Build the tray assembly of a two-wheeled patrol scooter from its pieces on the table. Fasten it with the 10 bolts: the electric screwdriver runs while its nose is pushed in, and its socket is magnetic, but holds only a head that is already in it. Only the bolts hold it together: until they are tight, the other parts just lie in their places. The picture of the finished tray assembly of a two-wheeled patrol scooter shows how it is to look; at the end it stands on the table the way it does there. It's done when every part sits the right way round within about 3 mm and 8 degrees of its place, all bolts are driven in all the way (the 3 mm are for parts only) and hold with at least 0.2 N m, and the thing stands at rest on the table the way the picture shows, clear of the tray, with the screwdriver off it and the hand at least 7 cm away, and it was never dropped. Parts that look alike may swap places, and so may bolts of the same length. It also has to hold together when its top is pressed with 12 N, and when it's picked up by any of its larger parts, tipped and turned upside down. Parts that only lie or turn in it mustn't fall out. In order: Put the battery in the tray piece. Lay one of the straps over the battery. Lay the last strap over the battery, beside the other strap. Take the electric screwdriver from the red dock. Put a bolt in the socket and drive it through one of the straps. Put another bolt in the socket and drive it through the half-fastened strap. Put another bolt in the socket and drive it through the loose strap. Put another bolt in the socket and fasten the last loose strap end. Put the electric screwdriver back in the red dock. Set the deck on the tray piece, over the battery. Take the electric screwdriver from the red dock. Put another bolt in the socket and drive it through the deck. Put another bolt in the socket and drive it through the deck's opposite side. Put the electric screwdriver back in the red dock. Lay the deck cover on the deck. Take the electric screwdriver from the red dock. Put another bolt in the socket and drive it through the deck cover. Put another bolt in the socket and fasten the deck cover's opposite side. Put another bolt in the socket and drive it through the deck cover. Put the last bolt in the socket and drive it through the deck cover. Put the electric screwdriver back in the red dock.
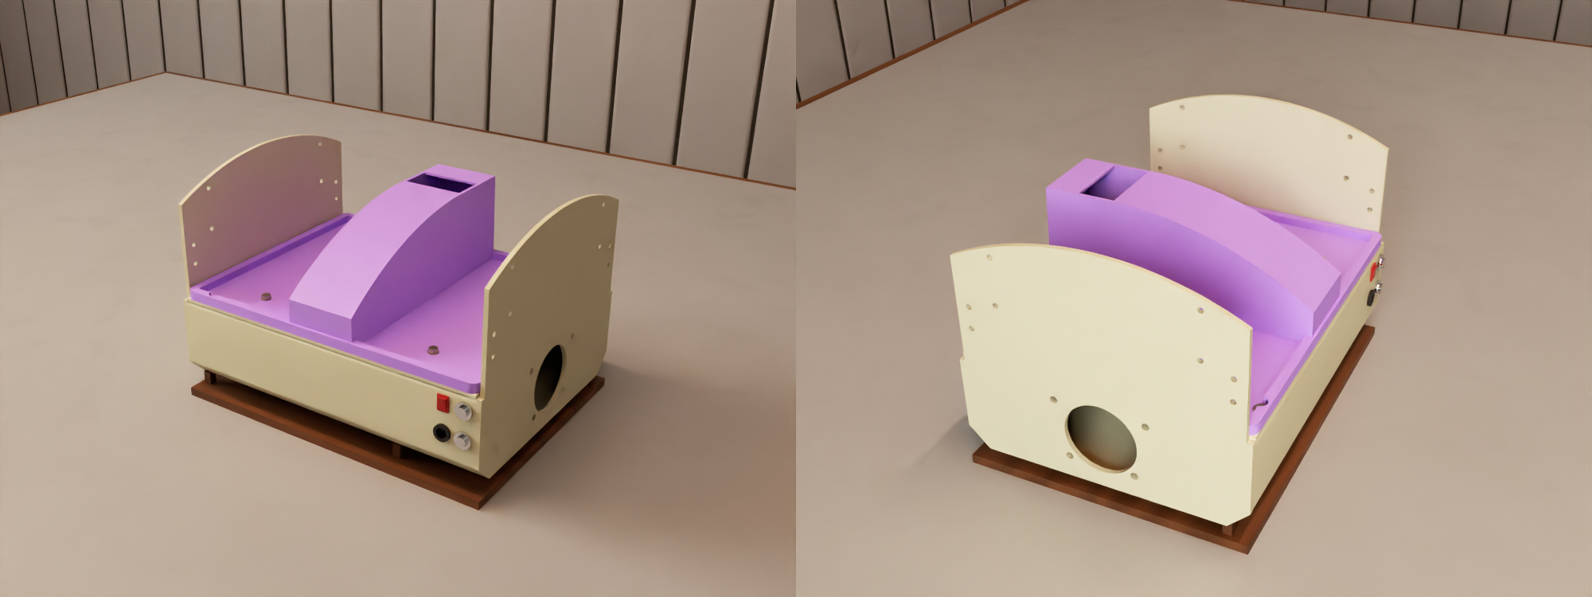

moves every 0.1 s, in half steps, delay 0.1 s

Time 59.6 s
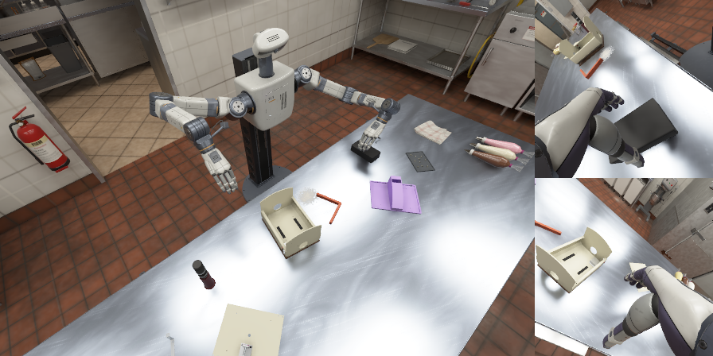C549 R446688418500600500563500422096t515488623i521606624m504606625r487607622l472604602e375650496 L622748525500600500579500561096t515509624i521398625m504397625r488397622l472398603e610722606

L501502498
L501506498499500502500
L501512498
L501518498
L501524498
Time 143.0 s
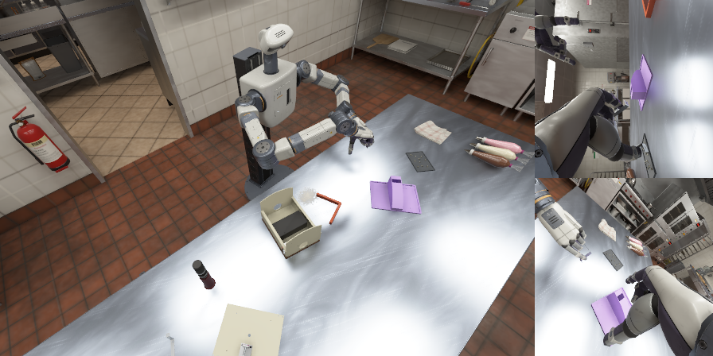C549 R594705473517598495590487542068t515491624i515603625m506544574r490540566l479539560e489682445 L619740519575556466524525594050t516497625i515410625m506455563r490457556l478458551e602724639

R542494566500456518500 L455484430492530447500
R532504555502464514500 L455488437493528448500
R524512542501472512500 L455490441494528451500
R518522528501480507500 L465492448495524460500
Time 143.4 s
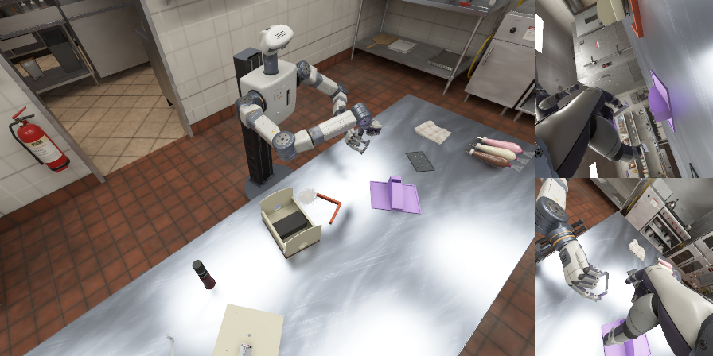C549 R602705488504600500573498568067t515491624i515602625m506544574r490540566l479539560e508681454 L610736504582523447551514585050t516497625i515410625m506455563r490457556l478458551e600732630

R511532519500488504500 L478494458495518469500
R504538506 L487494472497512479500
R500540500 L491496482500508487500
R498534499 L494498493
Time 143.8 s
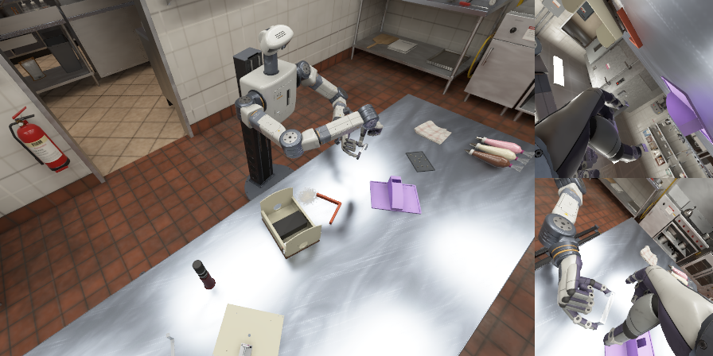C549 R604711492500600500566500575067t515491624i515602625m506544574r490540566l479539560e514683458 L604733494576501435564502576050t516497625i515410625m506455563r490457556l478458551e599735624

R500526500e495508496 L498500499498502499500
R502518501 Le504500502
R502510501
hold
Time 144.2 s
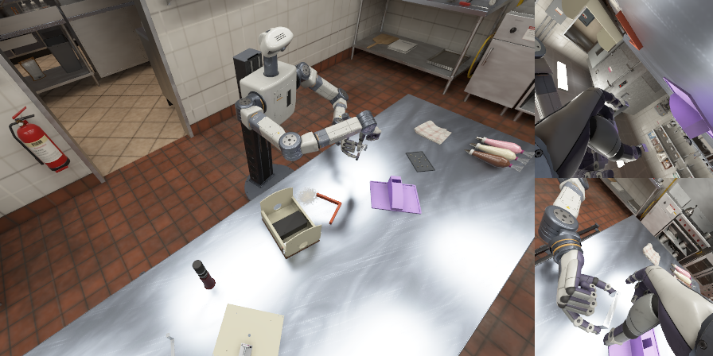C549 R604717492500600500566500575067t515491624i515602625m506544574r490540566l479539560e513686458 L603733493575499434566501575050t516497625i515410625m506455563r490457556l478458551e600736623

hold
hold
R500500500
hold
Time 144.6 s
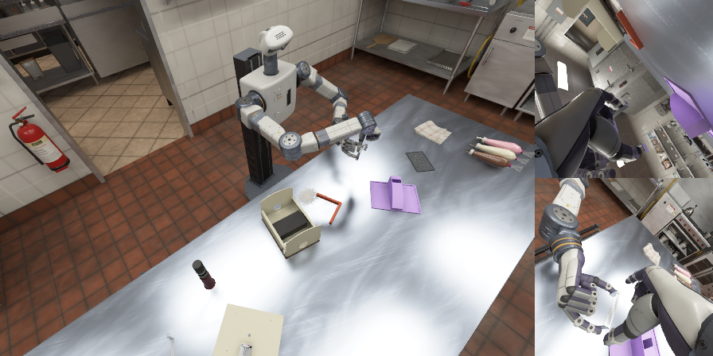C549 R604718492500600500566500575067t515491624i515602625m506544574r490540566l479539560e513685458 L603733493575499434566501575050t516497625i515410625m506455563r490457556l478458551e600735623

hold
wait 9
R500504500
R502508501500498500500
R501518498
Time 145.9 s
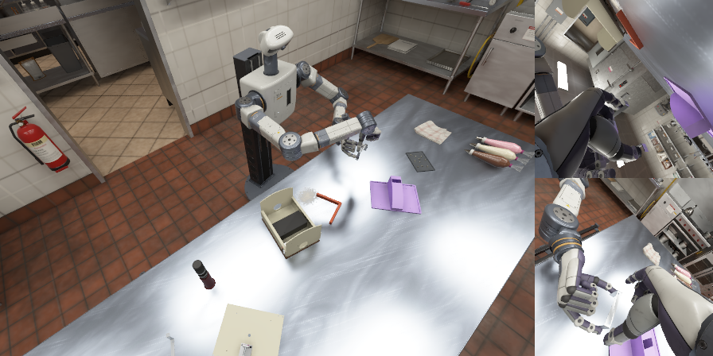C549 R604718492500600500566500575067t515491624i515602625m506544574r490540566l479539560e512686457 L603733493575499434566501575050t516497625i515410625m506455563r490457556l478458551e600735623

R501528498
R499532497502500501500
R499530497
R500520500500500500500
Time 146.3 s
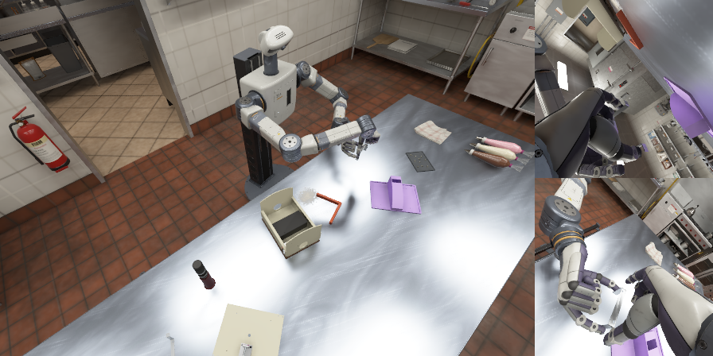C549 R604723492500600500565500576067t515491624i515602625m506544574r490540566l479539560e512689458 L603733493575499434566501575050t516497625i515410625m506455563r490457556l478458551e600735623

R500510500
R500504500
R500502500
hold
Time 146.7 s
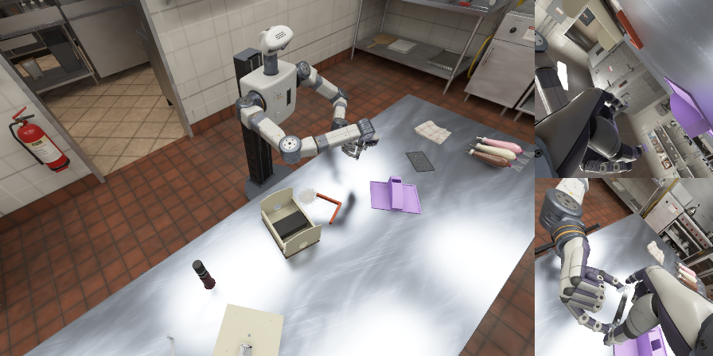C549 R604726492500600500565500576067t515491624i515602625m506544574r490540566l479539560e512690458 L603733493575499434566501575050t516497625i515410625m506455563r490457556l478458551e600735623

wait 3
Rt500510501i500491501
Rt500515501i500485501
Rt500514500i500486500
Rt500510500i500491500
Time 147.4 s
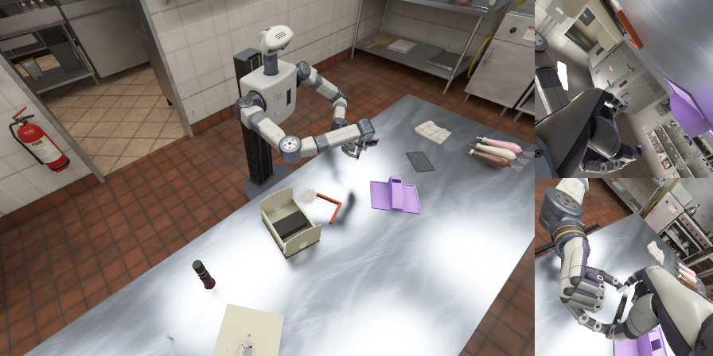C549 R604726492500600500565500576051t515502625i515592626m506544574r490540566l479539560e512690458 L603733493575499434566501575050t516497625i515409625m506455563r490457556l478458551e600735623

Rt500501501i500498501l500500499
R500500500t500506501i500493501m500500497r500500497l500500498
Rt500510501i500489501l501500497
Rm500500497r500500497
